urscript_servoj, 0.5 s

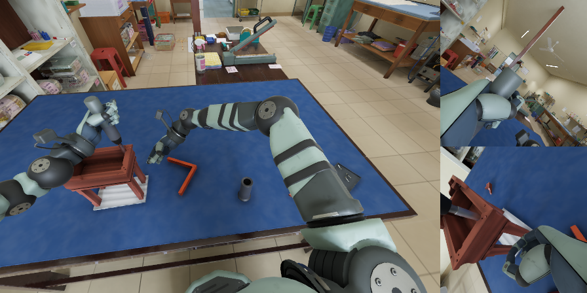R joints 106 13 41 67 -17 -52 39, 525 55 896, -67 72 -21, 60 35 -71, 0, tips 15 34 90, 16 43 92, 6 37 56, -8 35 50. L joints 127 39 28 109 -47 15 14, 567 56 1090, 11 -99 12, -99 -12 -8, 0, tips 30 -55 86, 17 -30 60, 5 -30 59, -8 -26 54. Torso joints 628. Base. Head -23 48. Camera 125 -30 1359, 62 -26 -74, -38 -92 0
servoj([1.8493, 0.2231, 0.7121, 1.1675, -0.2963, -0.9084, 0.6831]) # right
rq_move(255) # right
set_thumb([0.015, 0.034, 0.090]) # right
set_index([0.016, 0.043, 0.092]) # right
set_middle([0.006, 0.037, 0.056]) # right
set_ring([-0.008, 0.035, 0.050]) # right
servoj([2.2102, 0.6798, 0.4864, 1.8963, -0.8289, 0.2705, 0.2460]) # left
rq_move(255) # left
set_thumb([0.030, -0.055, 0.086]) # left
set_index([0.017, -0.030, 0.060]) # left
set_middle([0.005, -0.030, 0.059]) # left
set_ring([-0.008, -0.026, 0.054]) # left
set_torso([0.628])
set_base([0.000, 0.000, 0.0000])
set_head([-0.3941, 0.8371])

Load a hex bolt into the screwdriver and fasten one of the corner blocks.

servoj([1.8465, 0.2211, 0.7141, 1.1602, -0.2958, -0.9130, 0.6847]) # right
rq_move(254) # right
set_thumb([0.015, 0.037, 0.089]) # right
set_index([0.016, 0.040, 0.090]) # right
set_ring([-0.008, 0.035, 0.049]) # right
servoj([2.1722, 0.6788, 0.4889, 1.8854, -0.8530, 0.2693, 0.2351]) # left
set_thumb([0.029, -0.061, 0.082]) # left
set_index([0.018, -0.037, 0.045]) # left
set_middle([0.005, -0.038, 0.045]) # left
set_ring([-0.009, -0.037, 0.043]) # left
set_head([-0.3919, 0.8371])
